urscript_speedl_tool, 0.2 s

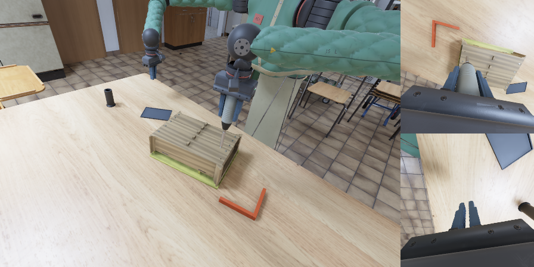R -222 496 1096, 0 100 0, -47 0 -88, 9. L 119 337 521, -2 100 -1, -88 -1 48, 37. Base. Camera 621, 6 63 78, 100 -9 0

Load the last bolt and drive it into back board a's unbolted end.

speedl(in_tool([0.000, 0.000, 0.000, 0.00, 0.00, 0.00]), a=5) # right
rq_move(233) # right
speedl(in_tool([0.018, -0.052, 0.049, 0.00, 0.01, -0.03]), a=5) # left
rq_move(193) # left
set_base([0.000, 0.000, 0.00])
